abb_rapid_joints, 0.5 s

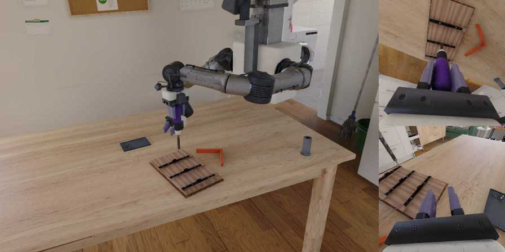R joints 43 48 -70 122 -10 -48 62, 529 -130 120, 88 39 -29, 44 -88 17, 28. L joints 97 18 -86 77 95 -97 -29, 593 55 291, 1 -1 -100, -100 -2 -1, 34. Torso joints 434. Base. Camera 1193 999 763, -52 -74 -43, -81 59 -4
T_ROB_R: MoveAbsJ [43.1,47.6,-70.3,122.2,-9.7,-48.0,61.6], vmax, fine, tool0;
T_ROB_R: g_MoveTo 28.0;
T_ROB_L: MoveAbsJ [97.0,17.9,-86.1,77.0,95.3,-97.0,-29.2], vmax, fine, tool0;
T_ROB_L: g_MoveTo 34.0;
Set_torso [434.3];
Set_base [0.0,0.0,0.0];

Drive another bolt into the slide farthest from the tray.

T_ROB_R: MoveAbsJ [59.7,53.2,-81.4,119.8,21.7,-49.3,39.8], vmax, fine, tool0;
T_ROB_L: MoveAbsJ [94.5,24.6,-87.7,70.6,92.7,-94.9,-42.7], vmax, fine, tool0;
T_ROB_L: g_MoveTo 1.4;
Set_torso [429.5];
